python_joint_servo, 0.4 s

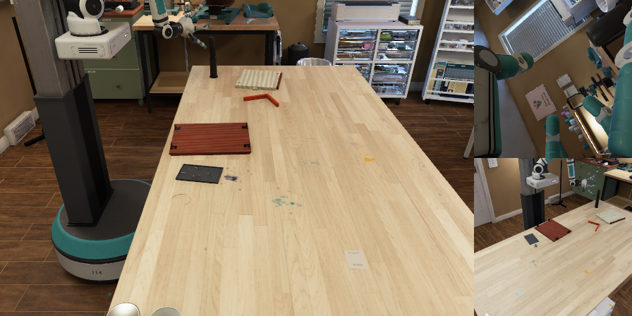R joints -53 45 125 3 -77 -90, 451 505 1059, 63 77 -5, -77 63 0, 76, tips 0 -46 146, 106 -34 136, 27 37 146, -27 37 146, -112 -36 130. Torso joints 775. Base. Camera 683 -1569 1505, -2 86 -52, 100 2 0
arm.servo_j([-0.928, 0.782, 2.183, 0.047, -1.348, -1.578])
arm.gripper.move(0.076)
arm.move_thumb(0.000, -0.046, 0.146)
arm.move_index(0.106, -0.034, 0.136)
arm.move_middle(0.027, 0.037, 0.146)
arm.move_ring(-0.027, 0.037, 0.146)
arm.move_little(-0.112, -0.036, 0.130)
torso.move(0.775)
base.move(0.000, 0.000, 0.000)

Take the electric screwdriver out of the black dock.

arm.servo_j([-0.911, 0.684, 2.186, 0.017, -1.087, -1.583])
arm.gripper.move(0.082)
arm.move_thumb(0.000, -0.050, 0.146)
arm.move_index(0.110, -0.035, 0.132)
arm.move_middle(0.030, 0.040, 0.146)
arm.move_ring(-0.028, 0.039, 0.146)
arm.move_little(-0.114, -0.037, 0.128)
